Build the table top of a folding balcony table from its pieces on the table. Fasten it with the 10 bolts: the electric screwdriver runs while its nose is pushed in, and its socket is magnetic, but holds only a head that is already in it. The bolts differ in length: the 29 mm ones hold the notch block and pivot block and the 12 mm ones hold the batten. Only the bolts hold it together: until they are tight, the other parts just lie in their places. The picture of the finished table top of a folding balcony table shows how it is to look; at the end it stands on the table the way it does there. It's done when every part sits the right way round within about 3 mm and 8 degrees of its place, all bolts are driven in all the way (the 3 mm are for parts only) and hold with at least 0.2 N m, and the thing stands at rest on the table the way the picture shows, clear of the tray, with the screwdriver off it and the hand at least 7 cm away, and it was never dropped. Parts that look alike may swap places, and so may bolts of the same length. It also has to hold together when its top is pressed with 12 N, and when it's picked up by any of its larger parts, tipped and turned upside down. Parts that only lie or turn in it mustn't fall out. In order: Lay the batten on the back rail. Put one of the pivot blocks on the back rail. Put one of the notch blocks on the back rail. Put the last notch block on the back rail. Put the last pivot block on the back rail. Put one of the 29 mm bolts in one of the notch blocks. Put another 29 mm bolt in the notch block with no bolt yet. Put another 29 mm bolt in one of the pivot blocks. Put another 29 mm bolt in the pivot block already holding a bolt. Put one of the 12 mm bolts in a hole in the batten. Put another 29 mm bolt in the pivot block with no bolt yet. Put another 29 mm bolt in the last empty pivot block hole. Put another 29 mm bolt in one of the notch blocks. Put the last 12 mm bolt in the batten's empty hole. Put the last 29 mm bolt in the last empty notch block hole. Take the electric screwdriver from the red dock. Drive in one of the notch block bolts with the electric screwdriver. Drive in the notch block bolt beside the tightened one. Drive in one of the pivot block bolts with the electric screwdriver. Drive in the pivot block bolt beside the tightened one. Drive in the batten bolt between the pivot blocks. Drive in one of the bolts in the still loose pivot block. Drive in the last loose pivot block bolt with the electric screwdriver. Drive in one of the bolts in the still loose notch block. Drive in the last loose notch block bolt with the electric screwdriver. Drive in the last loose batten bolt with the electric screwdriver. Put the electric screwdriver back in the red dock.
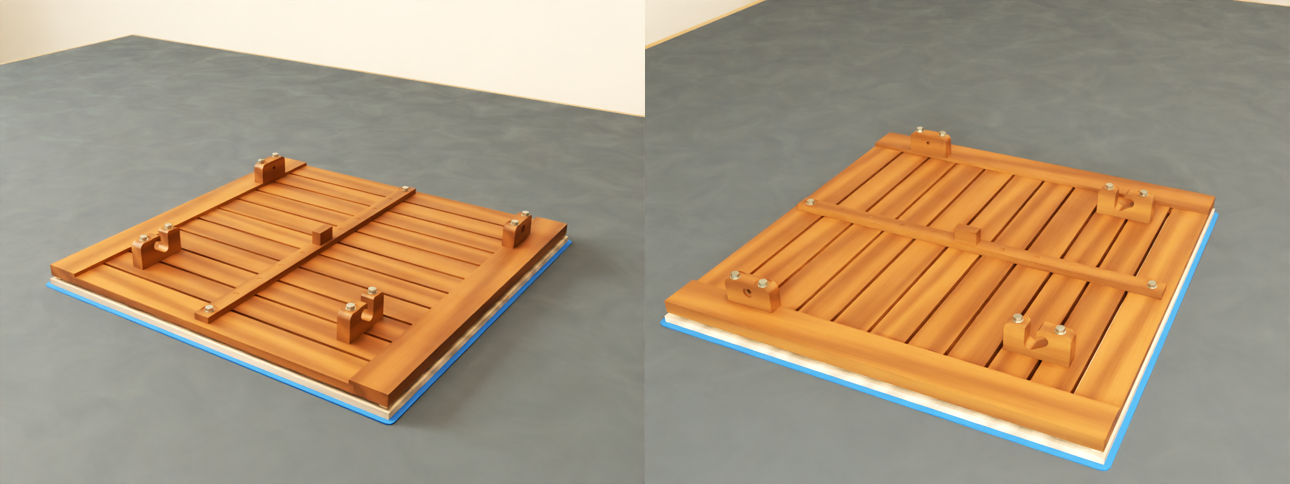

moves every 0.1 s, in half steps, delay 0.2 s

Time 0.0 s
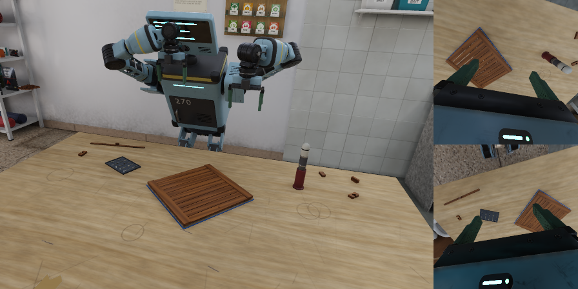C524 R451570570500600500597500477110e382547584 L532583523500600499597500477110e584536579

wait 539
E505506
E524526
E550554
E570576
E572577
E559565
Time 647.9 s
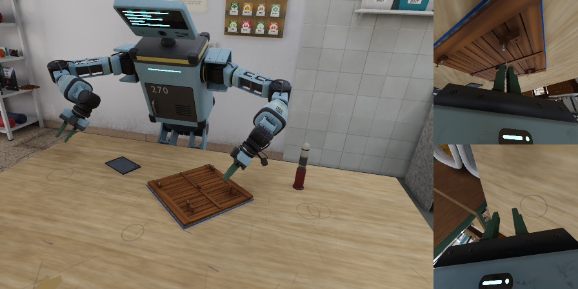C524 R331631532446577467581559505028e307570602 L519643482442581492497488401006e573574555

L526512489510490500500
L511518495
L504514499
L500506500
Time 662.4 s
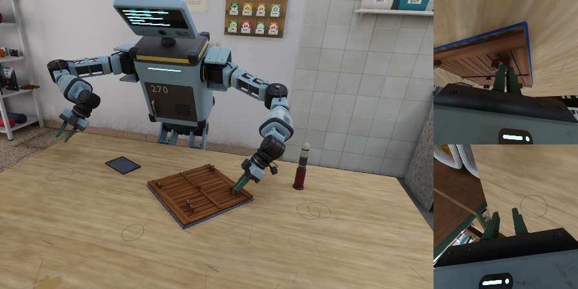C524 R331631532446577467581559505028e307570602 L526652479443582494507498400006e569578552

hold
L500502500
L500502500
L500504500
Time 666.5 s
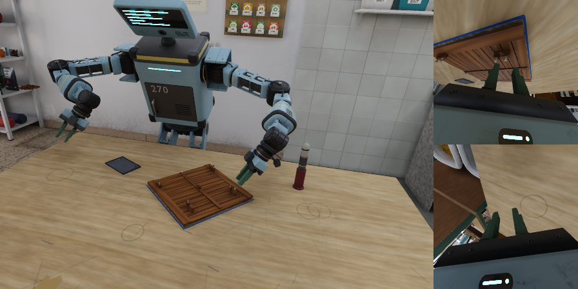C524 R331631532446577467581559505028e307570602 L528644479443582494508498400028e572574554

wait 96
L499490502
L495478503498502500500
L476480512489510499500
L456492523481516498500
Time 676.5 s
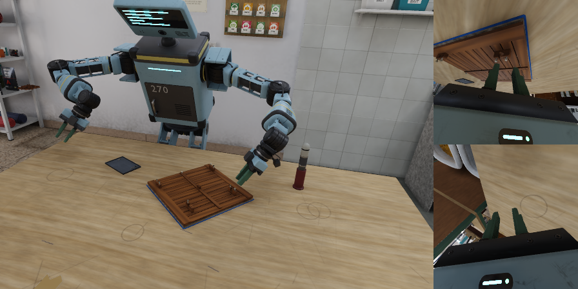C524 R331631532446577467581559505028e307570602 L528643480443582494507498400028e572574555

L444500530475520498500
L436502534472524497500
L432504535472524497500
L428504532472524497500
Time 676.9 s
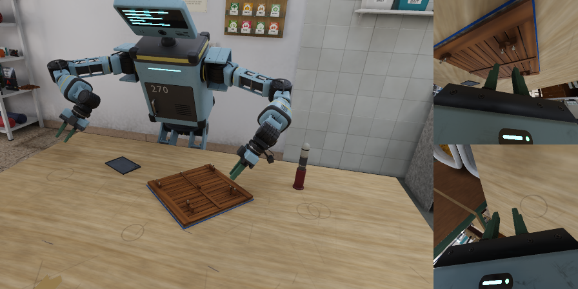C524 R331631532446577467581559505028e307570602 L520641484443582490497485401028e575573558

L428504532472524497500e500496500
L431502531472524497500
L433502531472524497500
L431504531474524494500
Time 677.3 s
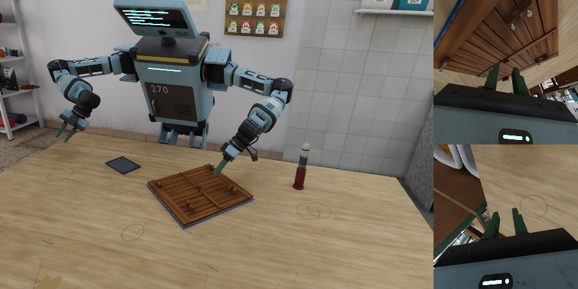C524 R331631532445577467581559505028e307570602 L502642492443580482476463410028e576572560

L430504532473522492500
L430504534473522492500
L429504536473522492500
L427504539471522493500
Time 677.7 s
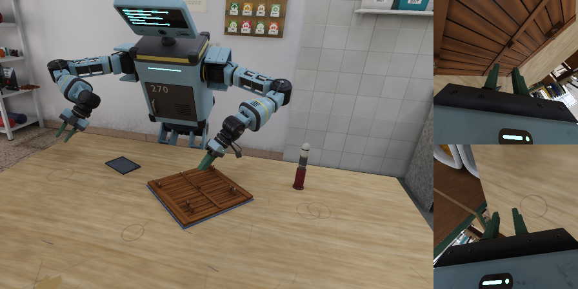C524 R331631532445577467581559505028e307570602 L489643497443579477461449423028e575574558

L429502536471522493500e475520473
L430502534473522490500
L431502531472522488500
L434504533472522488500
